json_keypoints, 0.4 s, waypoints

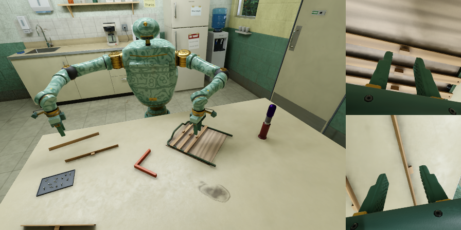R 557 -479 102, -1 1 -100, -87 -50 0, 49. L 537 303 71, 1 1 -100, 83 -55 0, 34. Base. Camera 1297 188 692, -83 -3 -55, -1 100 -3
{"right": {"points": [557.9, -480.0, 222.0, 587.1, -461.9, 101.9, 527.0, -496.6, 102.2]}, "left": {"points": [535.5, 301.9, 190.7, 559.0, 288.4, 70.7, 514.0, 318.1, 70.7]}, "base": [0.0, 0.0, 0.000]}

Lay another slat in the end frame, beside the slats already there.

{"right": {"points": [567.3, -494.4, 157.9, 593.4, -478.5, 37.8, 539.7, -509.4, 38.0]}, "left": {"points": [536.4, 303.2, 234.1, 559.2, 288.6, 114.1, 514.5, 318.7, 114.1]}, "base": [-0.2, -0.1, -0.001]}
